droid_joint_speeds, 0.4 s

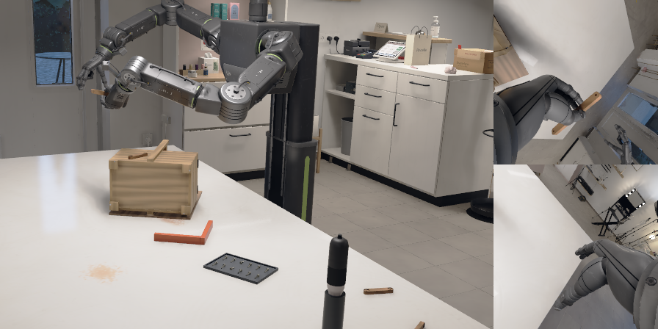R joints -32 112 17 106 -90 33 -157, 519 -381 271, 0 0 -100, 99 17 0, 81, tips 13 -11 103, 20 89 104, 5 89 105, -8 34 56, -18 33 51. L joints 57 30 -48 85 92 -66 119, 587 7 304, 0 -100 -1, -26 0 96, 8, tips 13 -29 105, 20 -49 105, 6 -49 105, -9 -36 47, -18 -35 43. Torso joints 757. Base. Camera 1152 1934 622, -47 -84 -26, -88 48 4

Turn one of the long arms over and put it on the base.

[0.00, 0.00, 0.00, 0.00, 0.00, 0.00, 0.00, 0.00, 0.000, 0.000, 0.000, 0.000, 0.000, 0.000, 0.000, 0.000, 0.000, 0.000, 0.000, 0.000, 0.000, 0.000, 0.000, 0.00, 0.00, 0.00, 0.00, 0.00, 0.00, 0.00, 1.00, 0.003, 0.000, 0.000, 0.000, 0.000, 0.000, 0.000, 0.000, 0.000, 0.000, 0.000, 0.000, 0.000, 0.000, 0.000, 0.000, 0.000, 0.000, 0.000]
